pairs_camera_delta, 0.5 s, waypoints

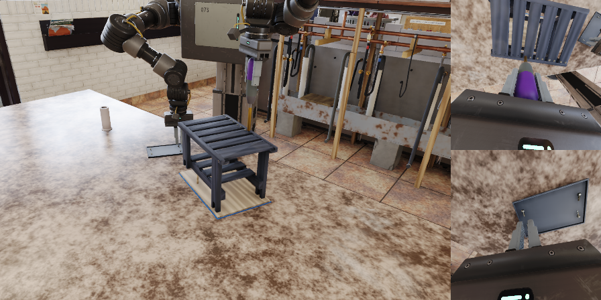R -188 -38 1383, -3 90 44, -97 8 -22, 10. L 79 -209 1010, -7 90 43, -41 -42 81, 33. Base. Camera 624, 3 -90 -44

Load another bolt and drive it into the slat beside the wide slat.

R: position x=+0 y=+10 z=+0 rotation rx=+1.6 ry=+2.3 rz=-4.6 grip=+1 | L: position x=+0 y=+3 z=+2 rotation rx=+0.1 ry=+0.0 rz=+0.0 grip=-33 | base forward=+0 left=+0 turn_left=+0.0
